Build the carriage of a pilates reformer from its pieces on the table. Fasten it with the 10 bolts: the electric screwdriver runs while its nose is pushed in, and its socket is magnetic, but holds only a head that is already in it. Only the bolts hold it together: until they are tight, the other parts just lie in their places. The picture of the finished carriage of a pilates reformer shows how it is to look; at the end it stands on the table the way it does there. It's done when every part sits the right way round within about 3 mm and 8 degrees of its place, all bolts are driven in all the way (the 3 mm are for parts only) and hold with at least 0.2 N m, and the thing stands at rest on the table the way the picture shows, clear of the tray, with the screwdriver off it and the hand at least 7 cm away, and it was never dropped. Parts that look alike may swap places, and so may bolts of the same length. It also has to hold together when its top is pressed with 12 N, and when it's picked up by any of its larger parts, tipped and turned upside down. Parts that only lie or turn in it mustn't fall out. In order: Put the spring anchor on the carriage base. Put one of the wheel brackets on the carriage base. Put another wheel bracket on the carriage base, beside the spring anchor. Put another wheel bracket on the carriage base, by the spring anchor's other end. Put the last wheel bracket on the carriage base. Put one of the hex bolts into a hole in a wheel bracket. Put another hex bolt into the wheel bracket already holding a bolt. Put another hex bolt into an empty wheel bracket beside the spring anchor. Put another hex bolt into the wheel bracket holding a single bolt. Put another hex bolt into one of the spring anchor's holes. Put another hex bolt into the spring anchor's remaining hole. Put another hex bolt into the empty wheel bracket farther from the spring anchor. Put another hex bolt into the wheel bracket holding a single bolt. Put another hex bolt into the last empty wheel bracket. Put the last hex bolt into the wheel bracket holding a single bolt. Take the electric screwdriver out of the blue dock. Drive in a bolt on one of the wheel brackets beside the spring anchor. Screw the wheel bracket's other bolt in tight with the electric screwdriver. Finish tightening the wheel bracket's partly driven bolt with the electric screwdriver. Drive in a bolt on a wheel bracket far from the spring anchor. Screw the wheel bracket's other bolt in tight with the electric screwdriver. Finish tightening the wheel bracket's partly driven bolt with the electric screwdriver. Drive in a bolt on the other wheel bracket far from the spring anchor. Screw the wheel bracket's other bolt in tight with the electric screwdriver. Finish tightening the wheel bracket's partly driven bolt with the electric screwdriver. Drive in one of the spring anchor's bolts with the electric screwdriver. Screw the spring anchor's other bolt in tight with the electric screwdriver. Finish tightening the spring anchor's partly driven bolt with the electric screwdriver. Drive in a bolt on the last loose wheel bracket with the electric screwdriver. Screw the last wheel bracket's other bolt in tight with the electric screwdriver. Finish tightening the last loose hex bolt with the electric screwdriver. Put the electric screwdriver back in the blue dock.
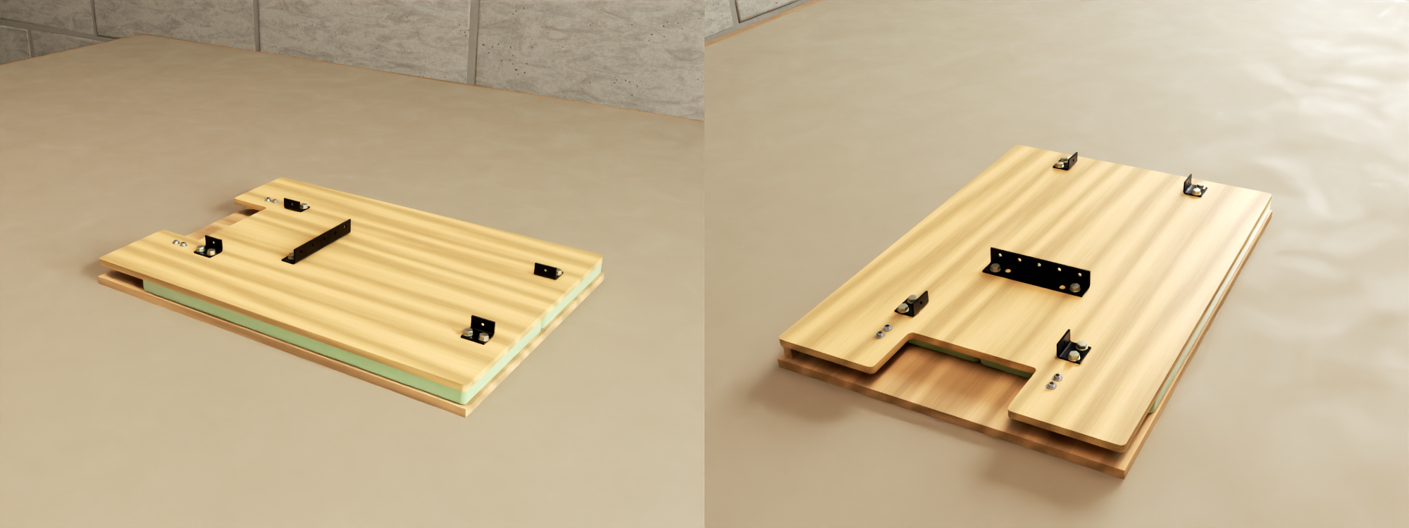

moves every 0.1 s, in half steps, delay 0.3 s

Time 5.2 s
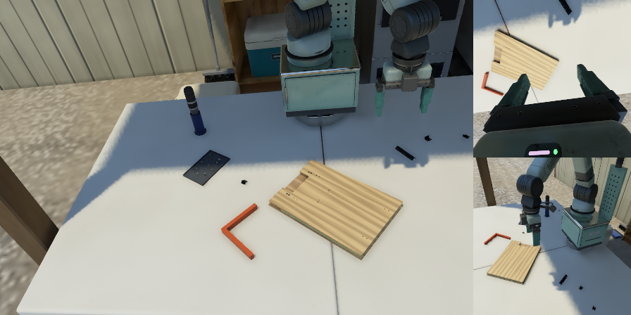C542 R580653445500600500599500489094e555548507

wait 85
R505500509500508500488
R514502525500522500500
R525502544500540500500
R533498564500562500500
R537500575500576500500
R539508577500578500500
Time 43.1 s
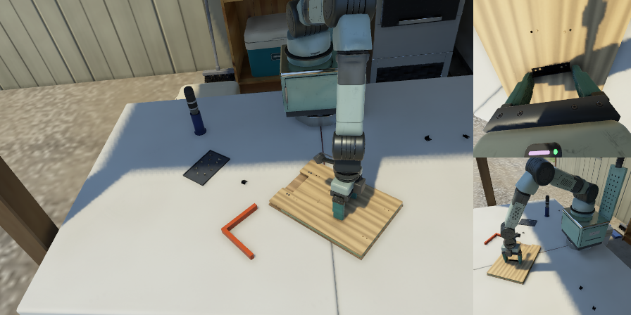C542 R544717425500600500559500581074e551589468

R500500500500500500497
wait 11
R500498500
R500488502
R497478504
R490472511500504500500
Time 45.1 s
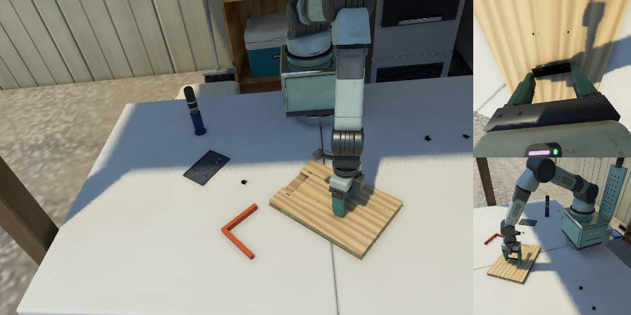C542 R543712426500600500559500580071e550585470

R476518523500508500500
R490514511
hold
hold
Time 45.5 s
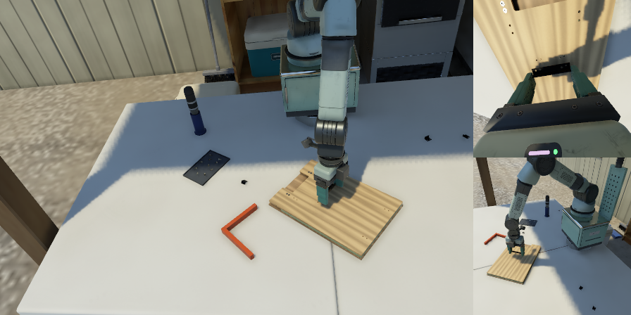C542 R534711435500600500569500573071e544581471

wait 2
R500500498500502500500
hold
R500500500500500500500
hold
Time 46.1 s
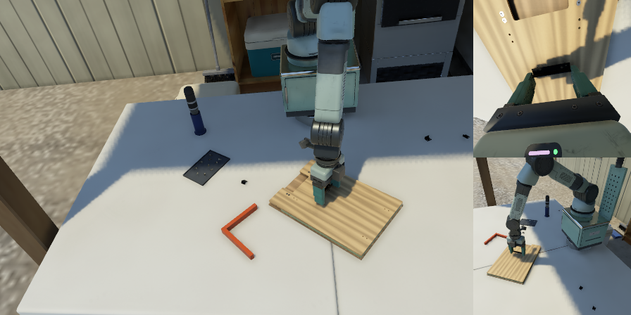C542 R533713436500600500569500572071e543581471

R500504500
R500514498
R501518496
R500516498
R500510502
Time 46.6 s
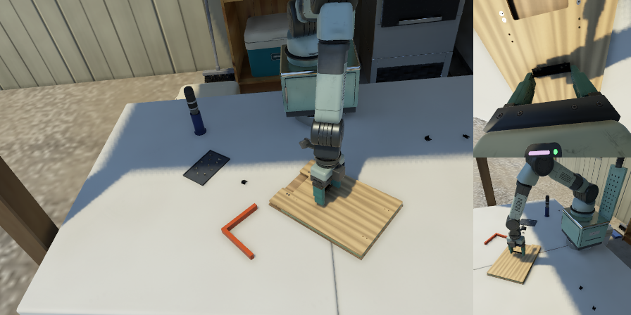C542 R533713436500600500569500572071e543581471

R500506502
hold
hold
hold
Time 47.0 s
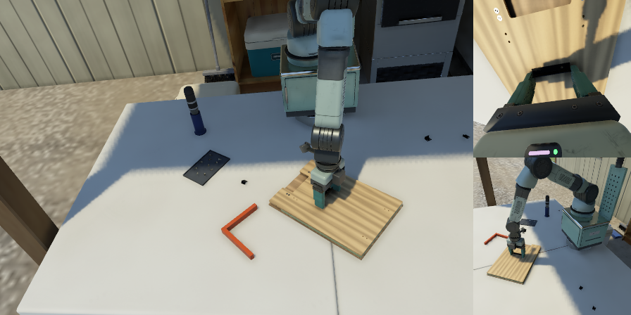C542 R533716435500600500569500572071e543584469

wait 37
R500504502500500500509
hold
hold
hold
hold
R502494500
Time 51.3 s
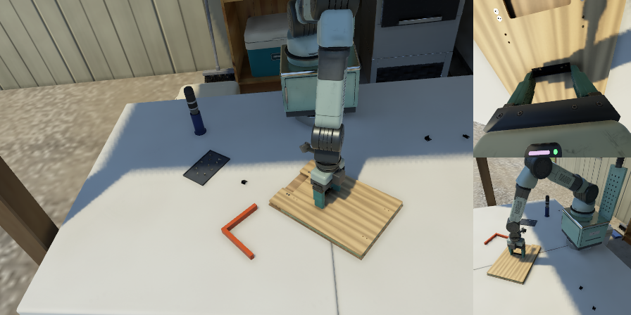C542 R533716436500600500569500572078e543584469

R502484500e509490507
R500472500
R498464502500500500460
R489464506500496498460
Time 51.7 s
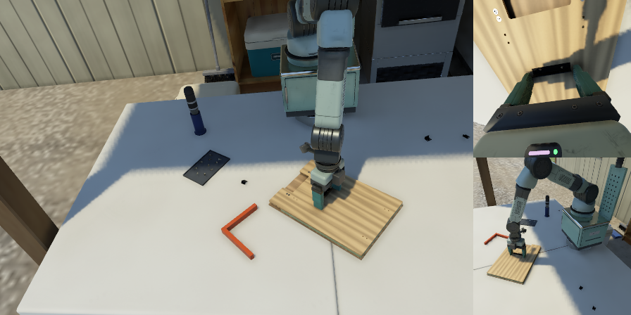C542 R533716436500600500569500572080e543584469

R474468514498488498460
R447476526497466495460
R422482534497444493464
R411488537497434491500
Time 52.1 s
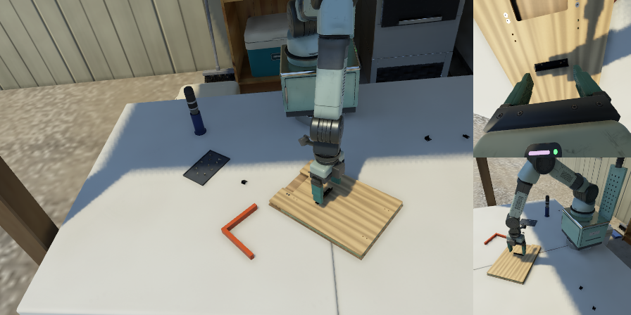C542 R532709436500600500568500573077e543578473

R411492537496430489500
R411496539498426490500
R415498539500426490500e397508539
R413502541502426488500
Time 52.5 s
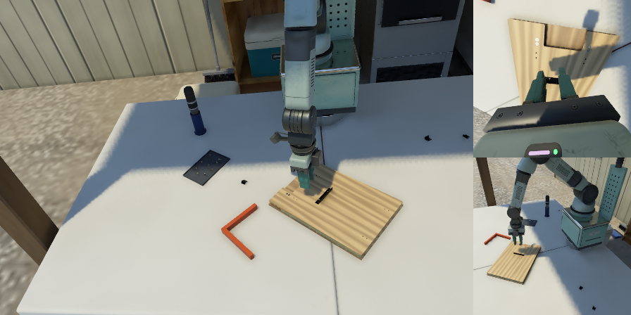C542 R517705443505600498538500593027e523573478

R413504541502426488500
R410504543504426490500
R410508545505428491500e435528530
R410518543505434491500
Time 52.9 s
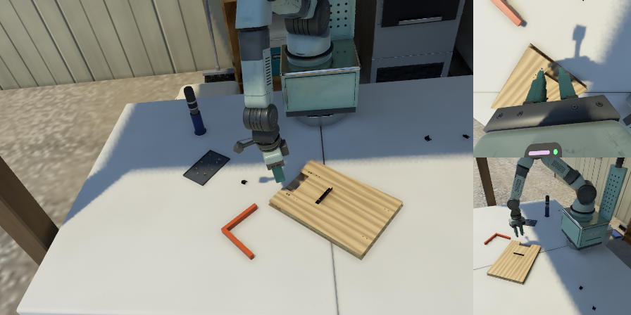C542 R498704452514599503482499598027e498574487

R415528539505442493500e428548533
R444532524505464497500e439546527
R474530508502486500500
R491520503
